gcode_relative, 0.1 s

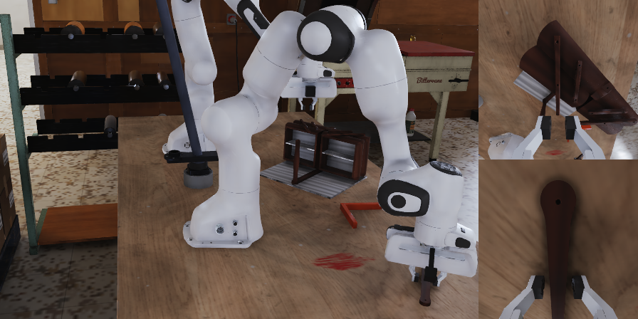R 446 -686 13, 0 0 -100, -84 54 0, 33. L 408 86 240, 1 -2 -100, 99 -16 2, 17. Camera -231 -1581 674, 22 91 -34, 98 -22 3

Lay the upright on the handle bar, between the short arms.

T1 G91 G1 X0.0 Y0.0 Z0.0 A0.0 B0.0 C0.0 S0.3
